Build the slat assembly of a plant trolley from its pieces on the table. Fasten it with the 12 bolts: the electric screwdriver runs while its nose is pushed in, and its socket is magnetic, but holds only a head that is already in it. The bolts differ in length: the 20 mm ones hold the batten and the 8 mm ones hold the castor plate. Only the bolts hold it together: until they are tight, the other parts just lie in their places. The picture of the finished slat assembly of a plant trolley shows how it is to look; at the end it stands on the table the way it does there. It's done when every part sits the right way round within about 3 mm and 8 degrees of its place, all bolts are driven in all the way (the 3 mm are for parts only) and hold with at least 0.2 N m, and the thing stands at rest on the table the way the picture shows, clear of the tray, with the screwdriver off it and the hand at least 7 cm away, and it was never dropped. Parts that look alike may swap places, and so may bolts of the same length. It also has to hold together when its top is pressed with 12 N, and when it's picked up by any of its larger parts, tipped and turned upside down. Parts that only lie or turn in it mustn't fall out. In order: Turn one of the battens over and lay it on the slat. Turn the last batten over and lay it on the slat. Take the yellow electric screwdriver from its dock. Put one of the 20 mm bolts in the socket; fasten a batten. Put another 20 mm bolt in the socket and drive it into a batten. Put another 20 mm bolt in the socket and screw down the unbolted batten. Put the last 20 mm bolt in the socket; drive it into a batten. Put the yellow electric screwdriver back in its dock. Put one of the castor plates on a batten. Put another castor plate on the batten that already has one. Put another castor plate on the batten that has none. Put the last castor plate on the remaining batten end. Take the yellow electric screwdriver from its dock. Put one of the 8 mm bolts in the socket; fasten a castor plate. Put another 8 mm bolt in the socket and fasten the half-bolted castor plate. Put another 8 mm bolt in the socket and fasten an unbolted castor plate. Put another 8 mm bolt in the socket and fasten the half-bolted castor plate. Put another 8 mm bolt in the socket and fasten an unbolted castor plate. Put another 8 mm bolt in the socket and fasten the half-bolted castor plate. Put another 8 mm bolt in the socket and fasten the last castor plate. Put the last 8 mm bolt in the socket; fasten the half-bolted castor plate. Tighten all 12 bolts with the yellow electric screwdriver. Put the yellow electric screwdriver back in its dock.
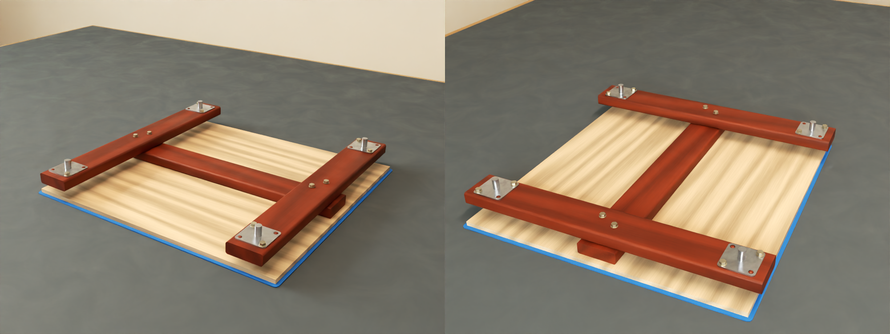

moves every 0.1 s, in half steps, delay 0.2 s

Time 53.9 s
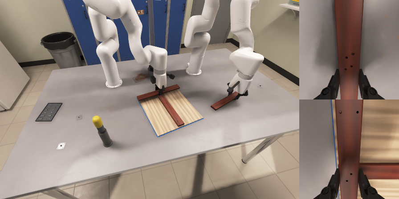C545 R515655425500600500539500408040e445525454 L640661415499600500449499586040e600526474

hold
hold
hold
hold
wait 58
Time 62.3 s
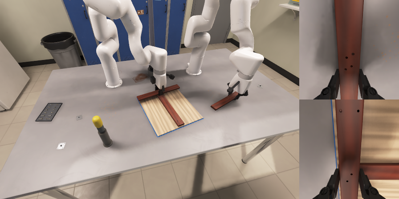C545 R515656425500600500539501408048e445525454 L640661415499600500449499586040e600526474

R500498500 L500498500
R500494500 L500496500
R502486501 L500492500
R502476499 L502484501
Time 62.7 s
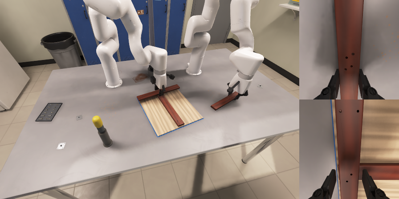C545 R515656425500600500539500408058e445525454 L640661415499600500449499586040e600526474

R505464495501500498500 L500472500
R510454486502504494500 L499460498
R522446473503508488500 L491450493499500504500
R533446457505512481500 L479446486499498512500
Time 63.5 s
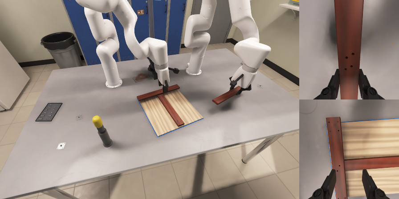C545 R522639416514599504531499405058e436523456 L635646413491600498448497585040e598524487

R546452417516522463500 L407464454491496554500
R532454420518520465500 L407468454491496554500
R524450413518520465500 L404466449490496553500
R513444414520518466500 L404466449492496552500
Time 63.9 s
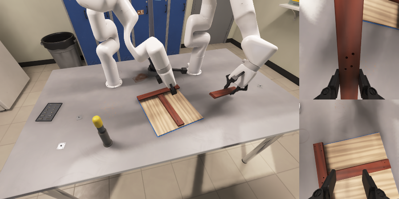C545 R533629400540591510516503401058e440524452 L618639405460591493449484585040e598524485

R504438416520516464500 L406464449492496552500
R495434414522518465500 L404464449491498554500
R486438423524516467500 L411466453491496554500
R472440430526514466500 L411468455493496554500e497520437
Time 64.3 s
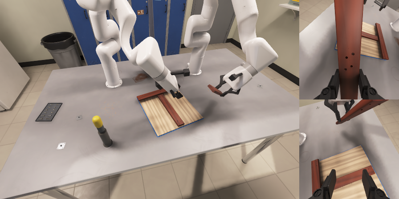C545 R537617381564576514505515401058e443525448 L597631394429569487455471585040e598525477

R459440437526512466500 L409466454493498554500
R451440445525510468500 L407464454493498554500
R459450462523508471500 L409466452493496554500
R469462469519506476500 L411468453493498554500
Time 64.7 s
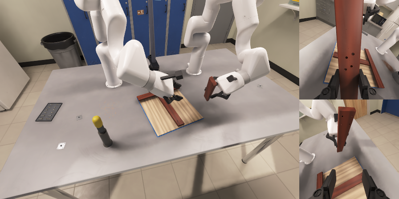C545 R531603365582554518499532405058e443526442 L577624384408536483468460586040e597529465

R490478483515502483500 L415470456494498552500
R508492494511502491500 L417470454494498552500
R518504501505500495500 L420472457495498548500
R521510506e518504497 L430474462495500540500
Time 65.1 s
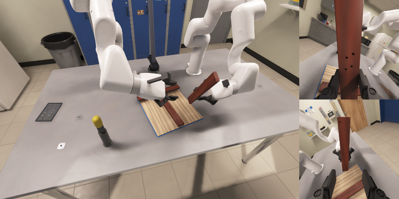C545 R525595358591536520502545411058e443527438 L558617374402499481484454587040e597537451

R517506505 L438478470496500530500
R510504503 L450484480499498520500
R504504501 L461488485501498513500
L472490490
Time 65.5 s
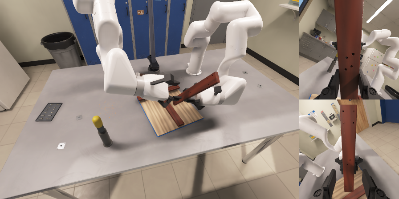C545 R529595358592534521503547412058e446528437 L542611366406469482498454589040e596545441

L483494495
L490496499
L494498500
hold
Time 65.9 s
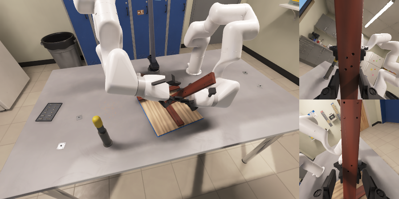C545 R529596358592534521503547412058e446528437 L535609364408464482500454589040e594547440

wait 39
R502500501
R504502501
R508504502
R514506502
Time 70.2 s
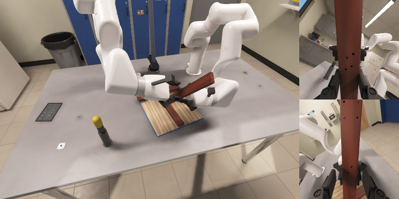C545 R529596358592534521503547412058e446528437 L535608364408464482500454589040e594546440

R518506503500502500500
R518508503
R514506502
R510504501
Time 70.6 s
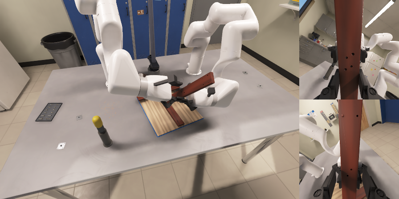C545 R532597359592534521502547412058e447529437 L535608364408464482500454589040e594546440

R510502503502500501460
R506504502502500501460
R504502501500500500460
R500502500500500500460
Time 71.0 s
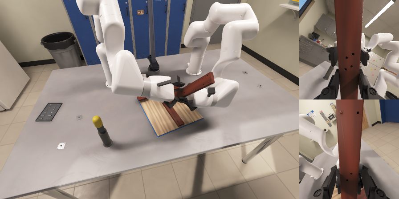C545 R535598359592534520502548412058e448529437 L535608364408464482500454589040e594546440

R500500500500500500460
R500500500500500500490
R500500500500500500490
R500500500500500500490
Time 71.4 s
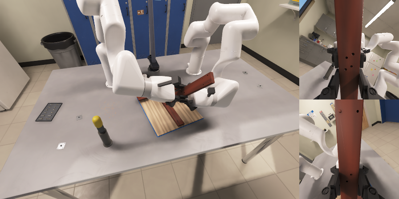C545 R535598359592534521502548412040e449529436 L535608364408464481500454589040e594546440

hold
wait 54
L500498500498500499520
hold
hold
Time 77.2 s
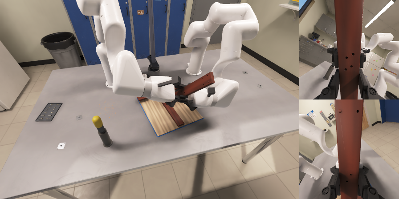C545 R535598359592534520502548412040e449529436 L535608364408464482500454589040e594546440

L500500500500500500500
hold
hold
L502502501
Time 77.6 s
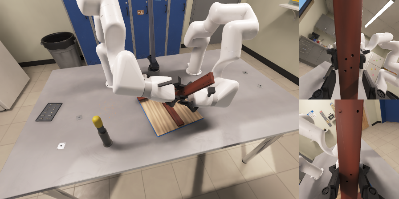C545 R535599359592534521502548412040e449529436 L535608364408464482500455589061e594546440

L506502502
R498498499 L513504504
R496498499 L524508504
R492498500 L533512507501500496500
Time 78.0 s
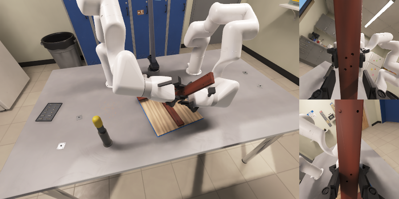C545 R535598359592534520502548412040e449529436 L535608364408464482500455589060e594546440

R486498498498500501500 L544514512503500490500
R486502498495498505500 L549512518503502480500
R488512499491496512500 L554510521507502469500
R495524503485494519500 L556506522509500461500
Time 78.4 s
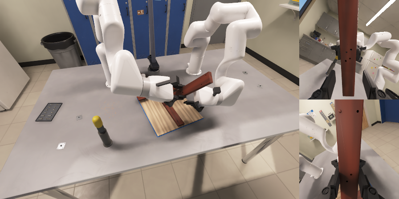C545 R533598359591535520502546411040e448529437 L543611367407470481498453588060e596546441

R501536504479494525500 L555504526509500451500
R507548506475490530500 L556502530511502445500
R512558509472486536500 L562500530512502441500
R512562509470486540500 L565504528513502439500
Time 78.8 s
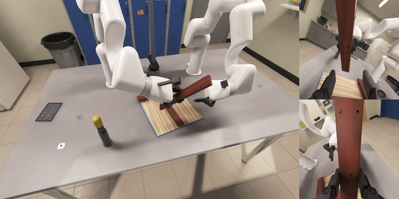C545 R532605360584551519500535406040e448528438 L556613372402501480482451585060e597536452

R512560509472484540500 L563502528512502441500
R514560510472482540500 L563502528512502441500
R514560510474480541500 L565504526513500439500
R514558510477480539500 L563502528513502439500
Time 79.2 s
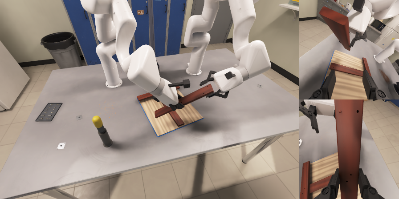C545 R535618361563576514505515401040e452529439 L570613378412544483462455581060e596527470

R510560509479480540500e550520506 L563500528514502442500
R512560509481478540500 L563500528514500442500
R512560508483476541500 L565500528513500439500
R511558507485478539500 L563500526512502441500
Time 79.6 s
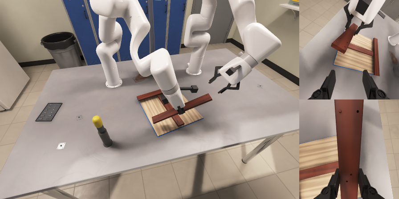C545 R537631364536593508518501402040e461532440 L585613384439579489445469577060e595524484

R509558507488480536500 L561500527512502441500
R509552505490484528500 L555498526512500447500
R505550505494488521500 L544496520510500455500
R503544505497492512500 L534498513507500467500
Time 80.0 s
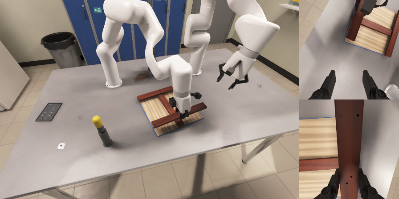C545 R540644365508600501534498406040e473540440 L599613390477597496436488575060e595523493

R501534502498496506500 L520500510506502479500
R501524498 L513500506503502488500
R501516498 L504500501502500494500
R501510498 L499500502
